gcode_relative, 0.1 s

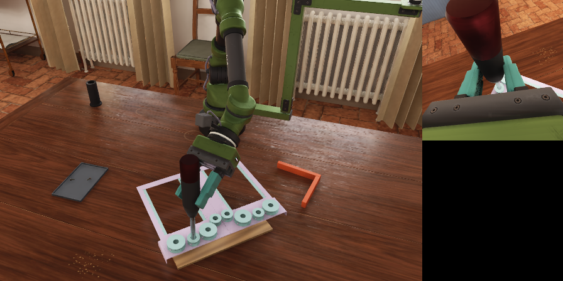R 557 131 965, 84 -19 -51, -21 -98 1, 38. Camera 1028 359 1478, -76 -30 -58, -35 93 -1

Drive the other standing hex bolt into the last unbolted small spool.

G91 G1 X0.0 Y0.0 Z0.0 A0.0 B0.0 C0.0 S28.1
